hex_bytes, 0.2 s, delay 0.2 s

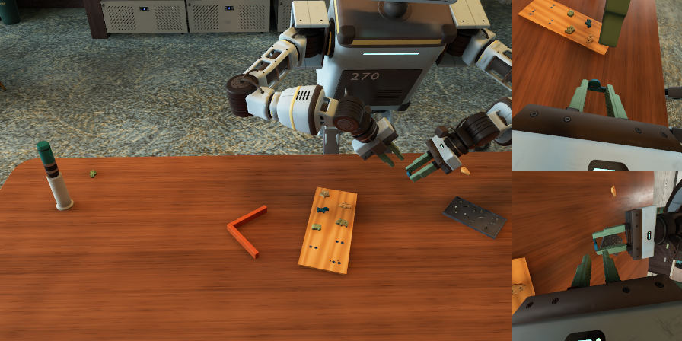R 385 742 973, 71 70 1, 70 -71 2, 22. L 448 793 974, -71 70 -2, 0 3 100, 32. Base. Camera 893, 0 63 78, 100 0 0

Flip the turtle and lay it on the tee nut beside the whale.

800800800800800800CD8800800800800800800C848147BC800
